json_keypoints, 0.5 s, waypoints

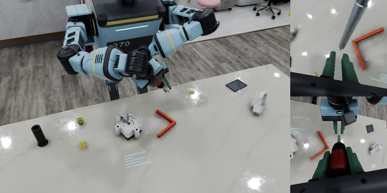R 528 -13 329, -40 52 -75, -11 79 60, 33. L 442 85 194, 48 43 -77, -10 -84 -53, 15. Camera 1219 -309 910, -70 25 -67, 34 94 0
{"right": {"points": [576.0, -75.9, 420.0, 531.3, -34.3, 313.3, 525.4, 7.8, 345.6]}, "left": {"points": [384.7, 33.5, 286.6, 440.0, 69.9, 185.1, 443.5, 99.4, 203.6]}}

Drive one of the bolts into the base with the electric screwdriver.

{"right": {"points": [580.0, -81.4, 427.3, 534.5, -34.5, 324.7, 530.0, -2.7, 349.2]}, "left": {"points": [384.5, 33.6, 286.7, 439.9, 70.0, 185.2, 443.3, 99.5, 203.6]}}
